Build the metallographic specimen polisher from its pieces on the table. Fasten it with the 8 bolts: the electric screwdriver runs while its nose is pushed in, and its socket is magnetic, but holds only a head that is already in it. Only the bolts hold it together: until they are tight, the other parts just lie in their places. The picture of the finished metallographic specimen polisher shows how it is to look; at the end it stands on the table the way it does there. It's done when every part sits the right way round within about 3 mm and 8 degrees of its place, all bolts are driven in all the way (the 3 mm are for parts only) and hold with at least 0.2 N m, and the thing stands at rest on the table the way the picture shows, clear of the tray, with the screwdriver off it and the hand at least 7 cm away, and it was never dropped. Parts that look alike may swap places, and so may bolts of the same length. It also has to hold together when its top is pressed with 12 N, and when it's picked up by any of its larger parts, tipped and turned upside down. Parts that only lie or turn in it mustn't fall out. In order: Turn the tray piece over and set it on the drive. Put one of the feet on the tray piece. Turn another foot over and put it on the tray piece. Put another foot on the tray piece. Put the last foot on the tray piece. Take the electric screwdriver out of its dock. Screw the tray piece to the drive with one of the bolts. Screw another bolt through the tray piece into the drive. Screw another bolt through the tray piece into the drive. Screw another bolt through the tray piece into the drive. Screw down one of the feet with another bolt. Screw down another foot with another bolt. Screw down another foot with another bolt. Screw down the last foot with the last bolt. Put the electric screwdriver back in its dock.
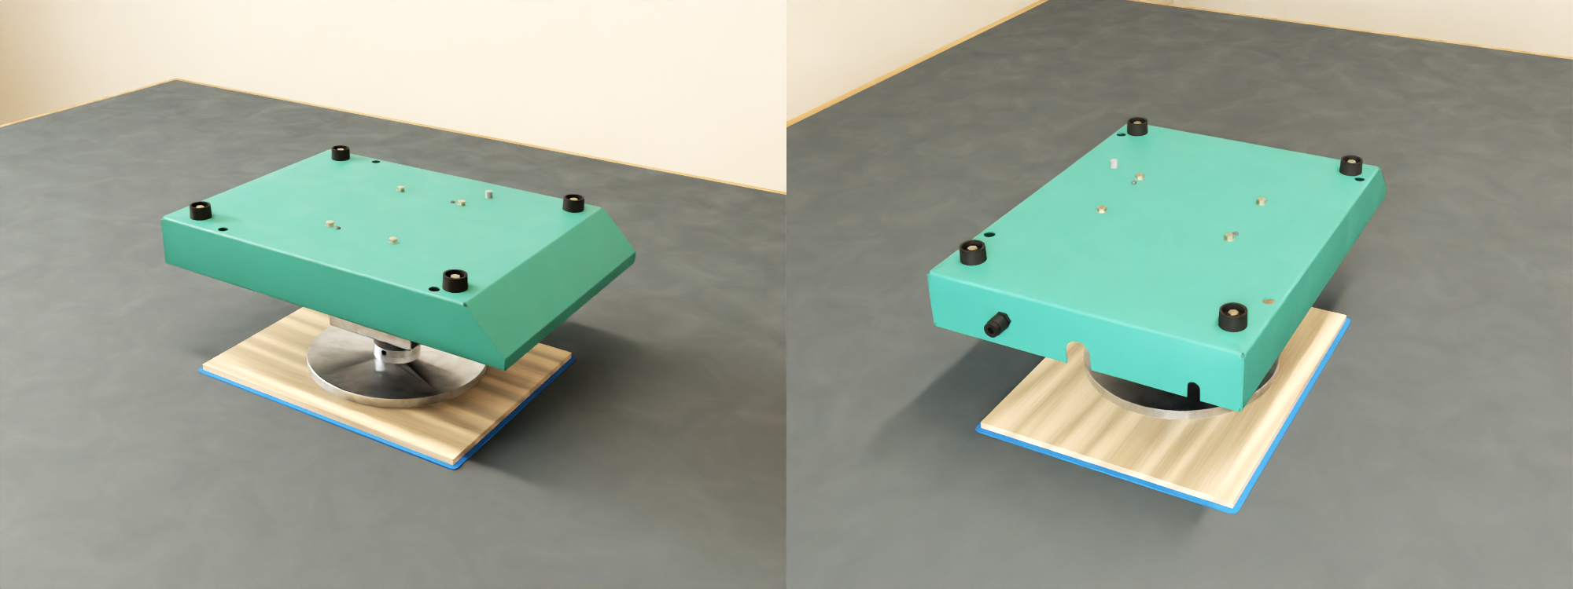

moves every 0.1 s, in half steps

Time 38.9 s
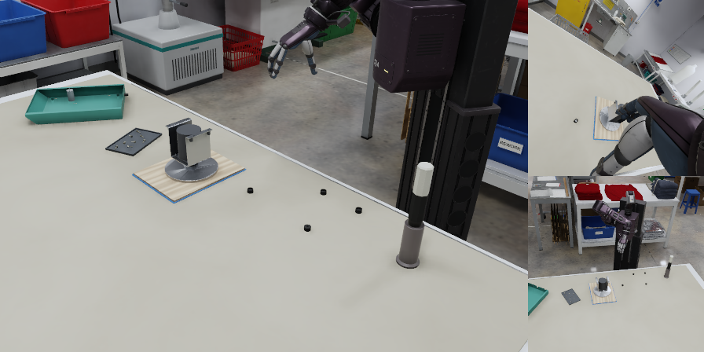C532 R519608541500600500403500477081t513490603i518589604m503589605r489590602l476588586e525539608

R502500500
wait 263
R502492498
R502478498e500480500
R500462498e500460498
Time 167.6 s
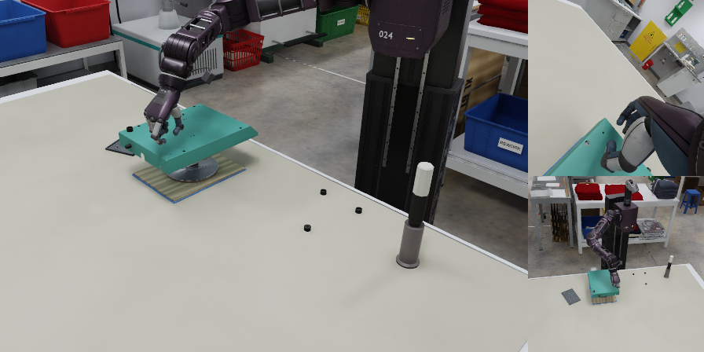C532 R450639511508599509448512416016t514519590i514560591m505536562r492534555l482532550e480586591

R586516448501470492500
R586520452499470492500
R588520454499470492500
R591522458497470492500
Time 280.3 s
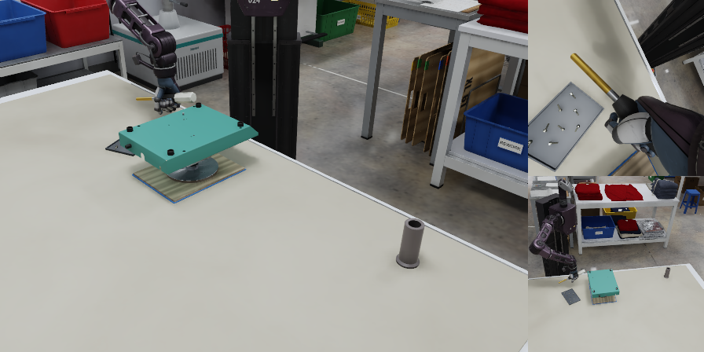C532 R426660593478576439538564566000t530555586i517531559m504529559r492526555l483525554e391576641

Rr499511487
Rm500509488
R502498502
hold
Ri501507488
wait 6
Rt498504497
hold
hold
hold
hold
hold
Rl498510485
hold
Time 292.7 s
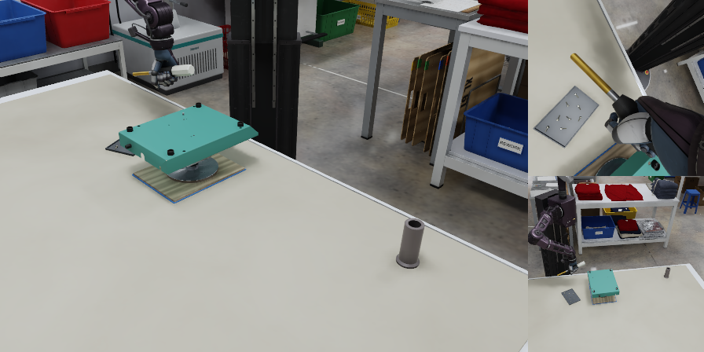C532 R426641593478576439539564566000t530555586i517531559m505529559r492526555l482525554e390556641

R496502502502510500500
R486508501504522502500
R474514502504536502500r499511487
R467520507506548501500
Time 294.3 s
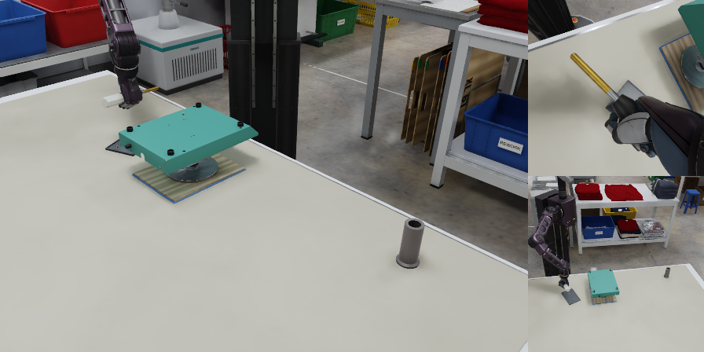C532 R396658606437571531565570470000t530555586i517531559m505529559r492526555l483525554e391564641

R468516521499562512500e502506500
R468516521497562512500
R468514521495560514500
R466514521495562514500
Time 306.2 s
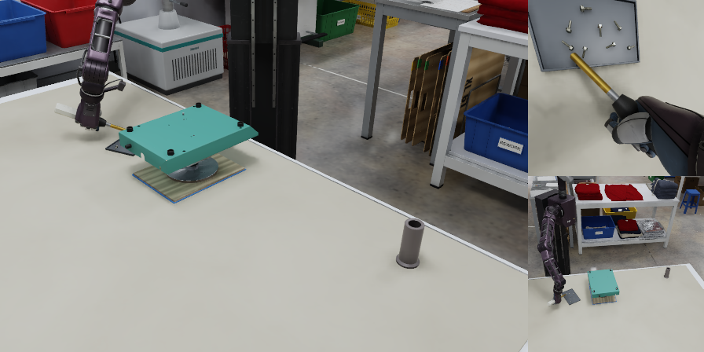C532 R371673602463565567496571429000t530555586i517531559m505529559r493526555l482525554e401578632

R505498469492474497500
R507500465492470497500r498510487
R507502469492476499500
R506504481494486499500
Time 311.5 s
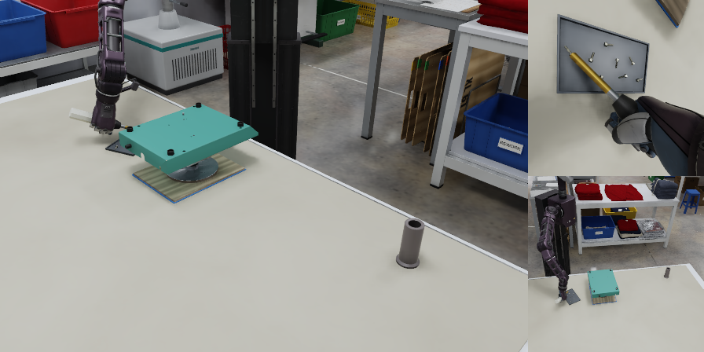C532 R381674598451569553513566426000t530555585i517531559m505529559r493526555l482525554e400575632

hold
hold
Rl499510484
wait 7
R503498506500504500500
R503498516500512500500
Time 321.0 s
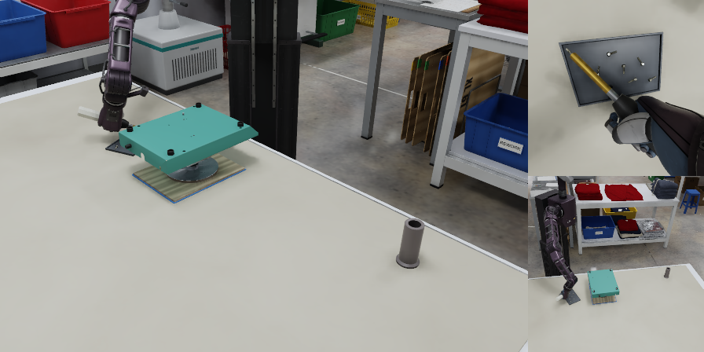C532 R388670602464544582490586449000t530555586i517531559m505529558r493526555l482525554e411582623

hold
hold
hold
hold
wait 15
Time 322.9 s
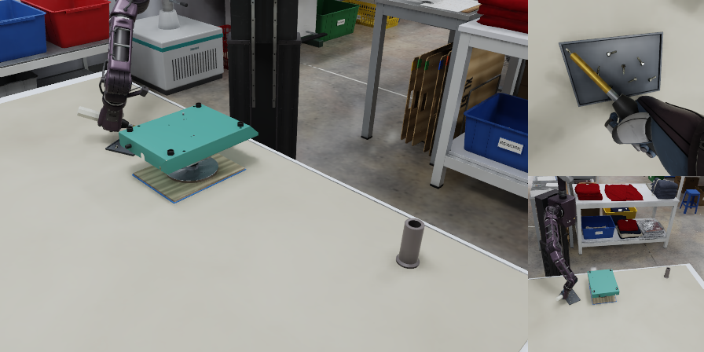C532 R388670602464544582489586449000t530555586i517531559m505529558r493526555l482525554e411582623

hold
Rl499510484
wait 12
R502494502
R502482500498502500500i501507487
R498472498496506500500
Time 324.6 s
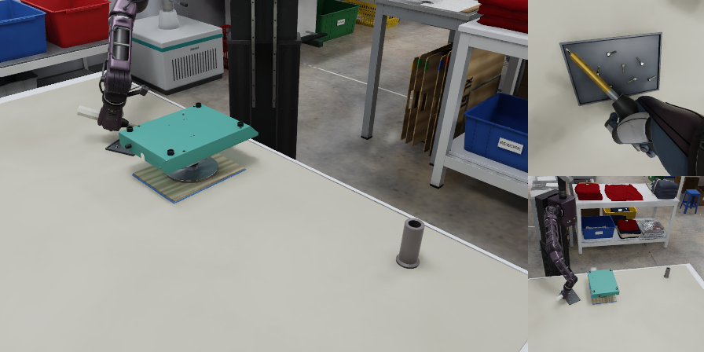C532 R388670602464544582489586449000t530555586i517531559m505529558r493526555l482525554e410580623

R493480495488518501500
R489494489480532500500
R487502485474542500500
R484504483472548501500
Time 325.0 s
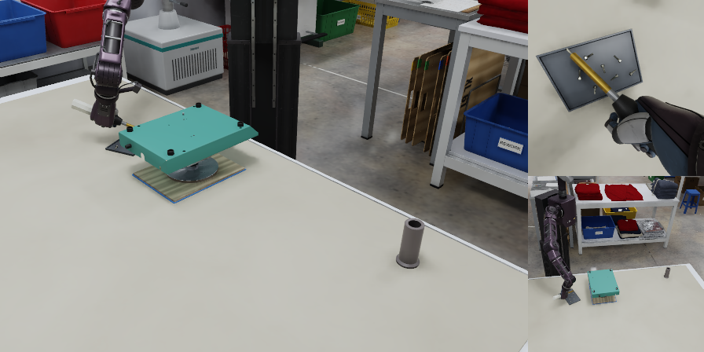C532 R386667600478552582480580444000t530555586i517531558m505529558r493526555l482525554e407579625

R485504487472550499500m500510489
R487504491472550497500
R489502495475552494500r498511487e487500515
R494502497477554494500i501507488
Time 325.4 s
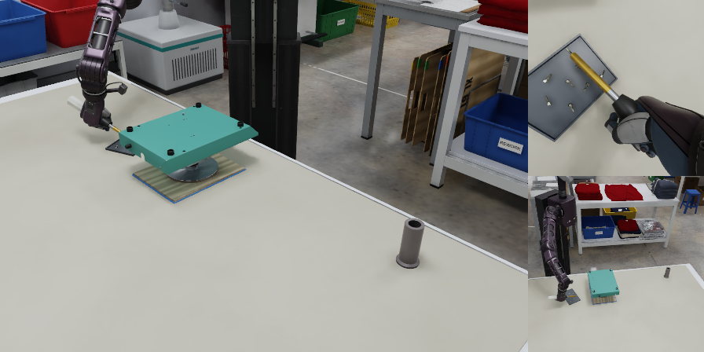C532 R384669597509568573459569441000t530555586i517531558m505529559r493526555l482525554e404579629

R496500500479554494500
R497500506483552493500
R497498506485546493500
R499498506489540495500
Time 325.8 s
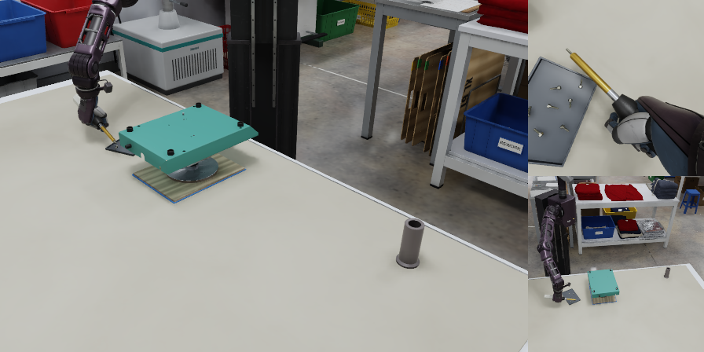C532 R384670597538575554441565452000t530555586i517531558m505529559r492526555l482525554e400579634

R500496504492530497500
R502496504494520499500
R500496504498510500500r499511488
R502498502
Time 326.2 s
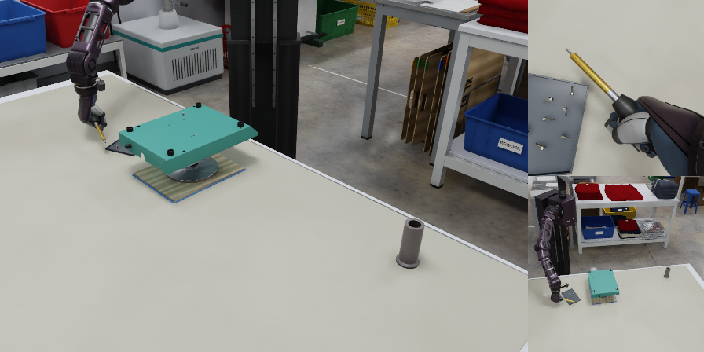C532 R384670597550576541434564462000t530555586i517531558m505529559r492526555l482525554e398578636

Rl498510485
hold
Rm500509489
hold
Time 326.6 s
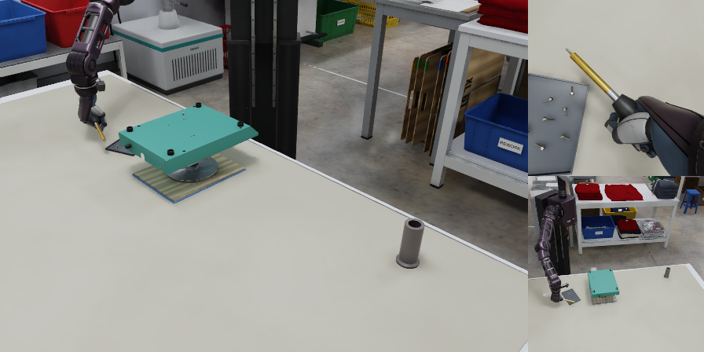C532 R384671597550576541434564462000t530555586i517531558m505529559r492526555l482525554e399578636

hold
Rl499510485
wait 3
Rt498504496
hold
Rt498504497
hold
Rl499510484
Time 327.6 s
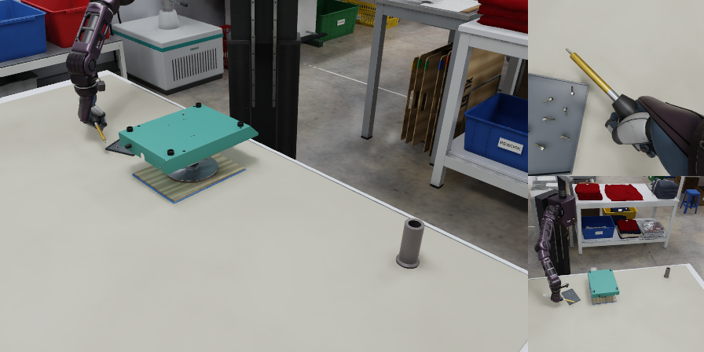C532 R384671597550576541434564462000t529555585i517531558m505529559r492526555l482525554e399578636

hold
hold
Rt499504498
hold
hold
Rt499504498
hold
hold
hold
hold
Rm499509489r499511487
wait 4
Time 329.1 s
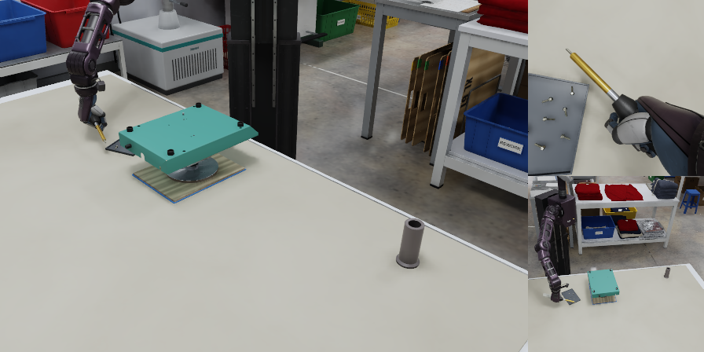C532 R384671597550576541434564462000t530555586i517531558m504529559r493526555l482525554e399578636

hold
hold
hold
hold
hold
Rm500509488
Rt499505497l498510485
hold
hold
hold
hold
Rl499510485
hold
hold
hold
Rr498511488
hold
Rt498505497
Rm500509489
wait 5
Rl499510484
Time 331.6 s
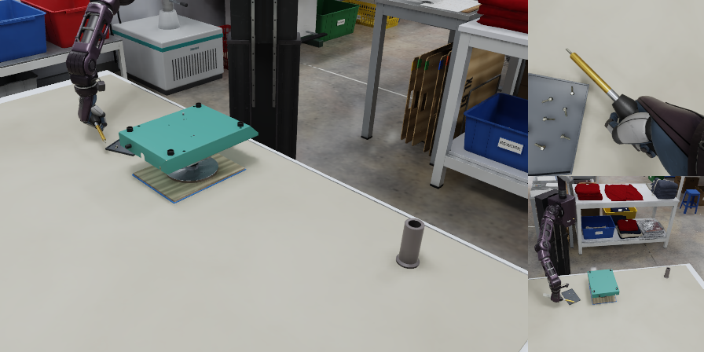C532 R384671597550576541434564462000t530555586i517531558m505529558r492526555l482525554e399578636

R502488498498496502500
R501472490493486507500
R500460482487474511500r499511487
R501454472483464514500
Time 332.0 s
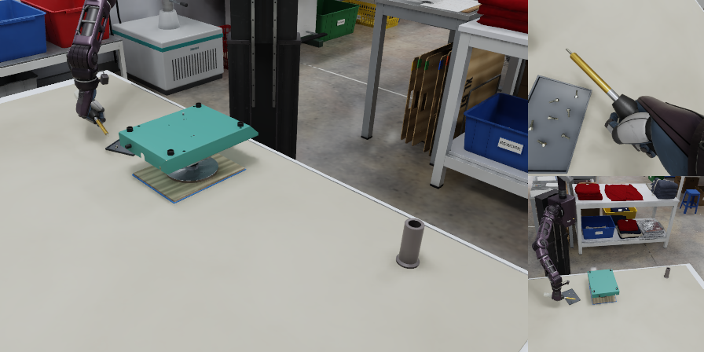C532 R383666595543580542436560452000t530555586i517531558m505529558r492526555l482525554e396574638

R503454462479456516500e484462505
R508460451476450518500
R511464445474446518500
R515466442472446519500
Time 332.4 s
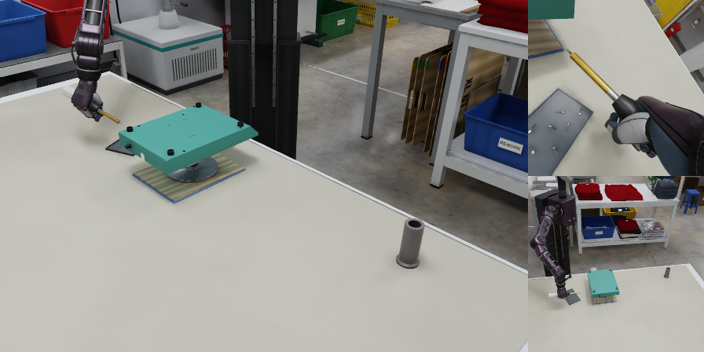C532 R383658583513592537456539419000t530555586i517531558m505529558r492526555l482525554e393567639

R521466442472446519500
R527464441472446519500
R531462441470448519500
R535460441468448519500t499504497
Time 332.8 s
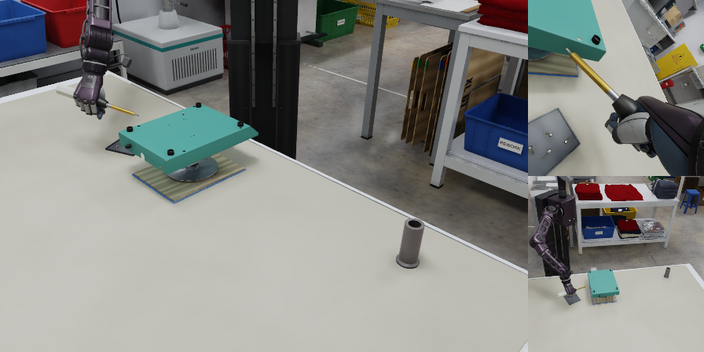C532 R388651569489598516488515402000t530555586i517531558m505529558r492526555l482525554e392565639

R541458442468448519500
R545454444467448517500r499511488
R549452445467450517500t499504498
R552452449468450519500m500510489
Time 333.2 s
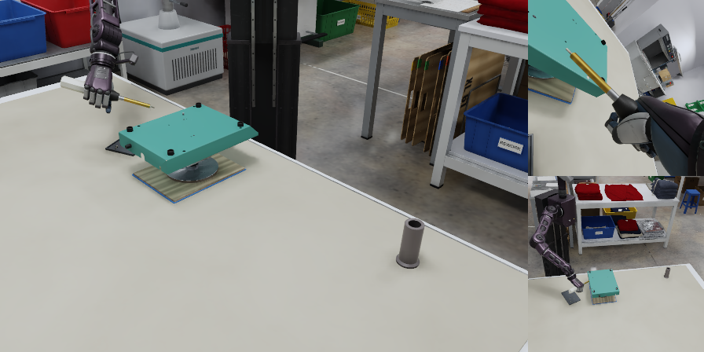C532 R397641555474596486526493404000t530555585i517531558m505529558r493526555l482525554e392564639

R554452455468450521500l499510485
R558448459466450521500
R561446462466450519500
R563446468464450519500
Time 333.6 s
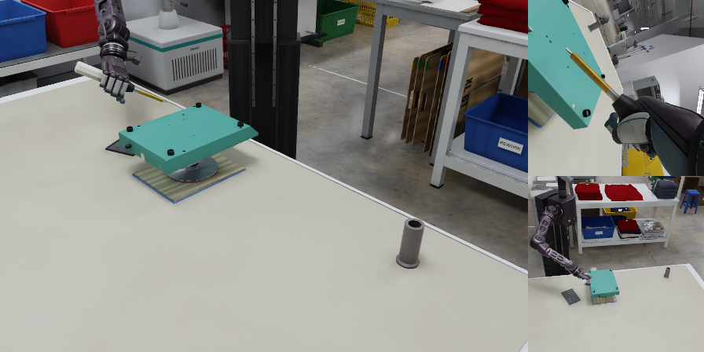C532 R407632546471586457557480421000t530555586i517531558m505529558r493526555l482525554e392565640

R564446474464452521500
R565446482464454521500
R567446488464454521500
R568448494464454521500i501507489
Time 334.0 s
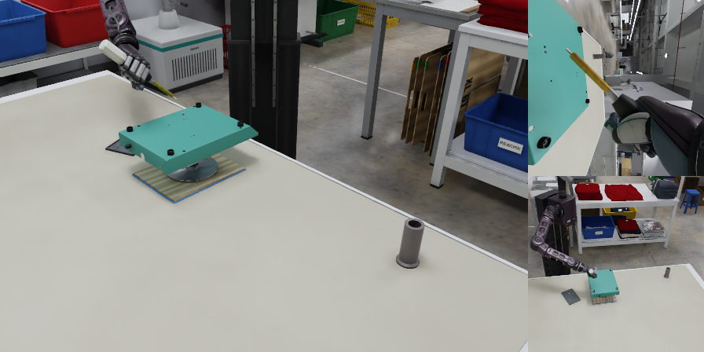C532 R423618540481563424587475457000t530555586i517531558m505529558r493526555l482525554e393570641

R568452498464454523500
R569456504464454523500
R569460510462456524500
R568466516462456526500
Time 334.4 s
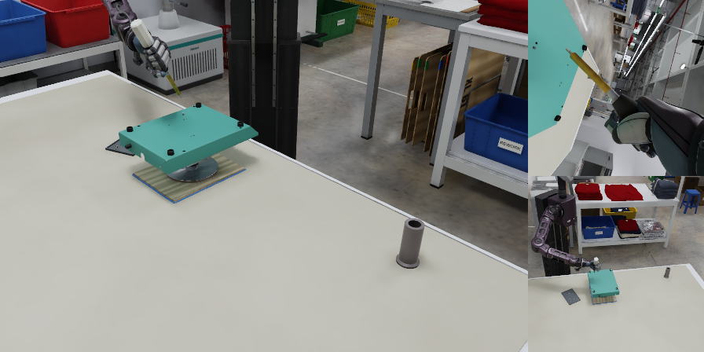C532 R436610540497540408598483490000t530555586i517531559m505529558r493526555l482525554e394574642

R564474520462456526500
R560486525462456526500
R555502529466460525500
R545520528470468523500r498511488
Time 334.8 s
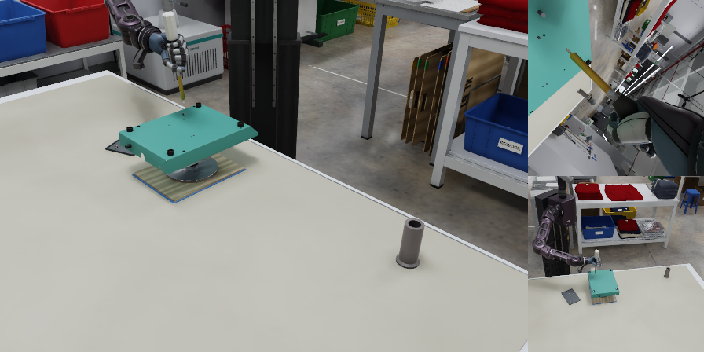C532 R451607546524513404596508525000t530555586i517531559m505529558r493526555l482525554e396577641

R532532519479476516500
R517536511491488509500
R507526505t498505497
Rm499510490
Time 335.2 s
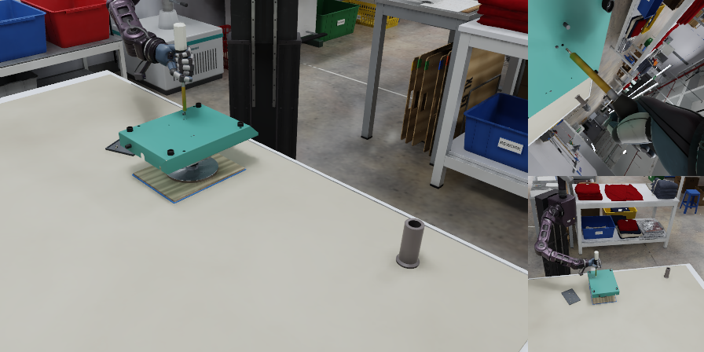C532 R454613547531507405594515532000t530555586i517531559m505529558r492526555l482525554e398582641

hold
R502498502502498500500
hold
hold
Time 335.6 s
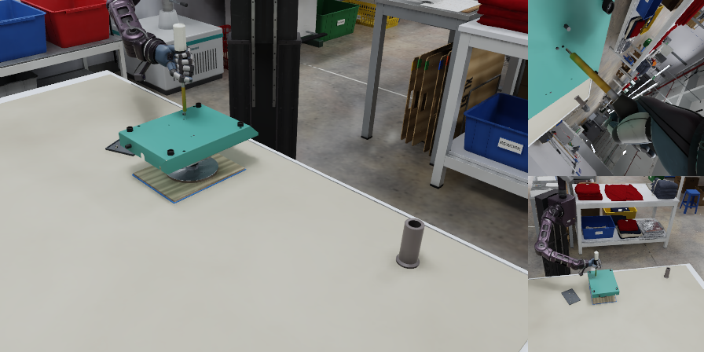C532 R454613547532507406593515533000t530555586i517531559m504529559r492526555l482525554e398583640

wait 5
Ri500507488
hold
Rr499511489
R504498502i501507488l499510485
R504500500502502500500t499504497m500510489
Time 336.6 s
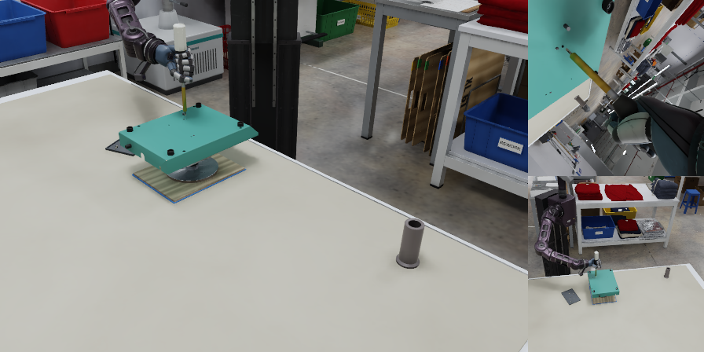C532 R454613547532507406593515533000t529555586i516531559m504529559r492526555l482525554e398583640

R504504500
R504504500
R504504502
R504504502r499511488
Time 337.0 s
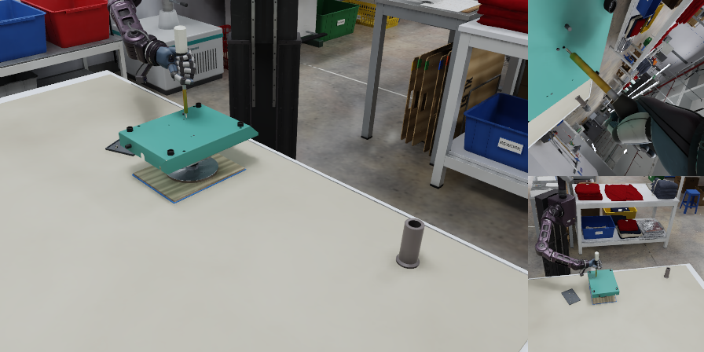C532 R454615547531508405594514532000t529555585i516531559m504529558r492526555l482525554e399583640

hold
R502502502t499504498
R502502504
R502502504
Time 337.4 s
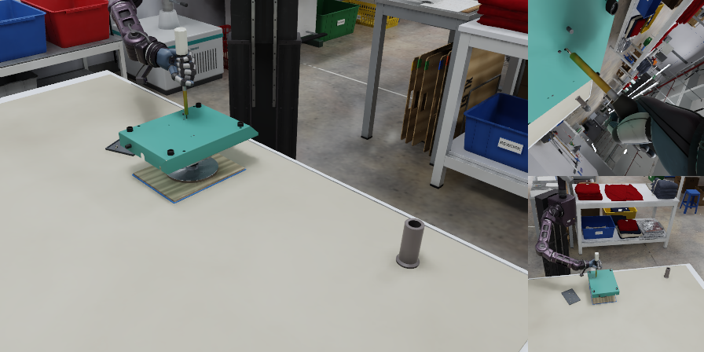C532 R454616547531508405594514532000t530555586i516531559m505529558r493526555l482525554e399584640

R502504502l498510485
R502498502
Ri502507488
Rl499510485
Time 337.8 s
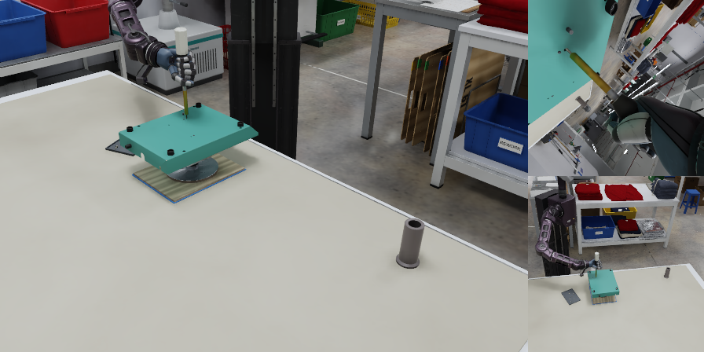C532 R454616547531508405594514532000t530555586i517531559m505529558r493526555l482525553e399584640

hold
Ri501507488
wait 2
Rm500509489
R502494502l499510485
R502492502
hold
Rr498511488
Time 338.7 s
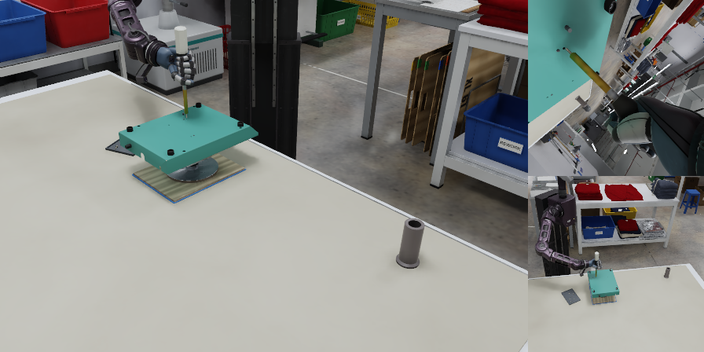C532 R454615547531508405594514532000t530555586i517531559m505529558r493526555l482525554e399584640

R502498502
R502500502
hold
R502500502
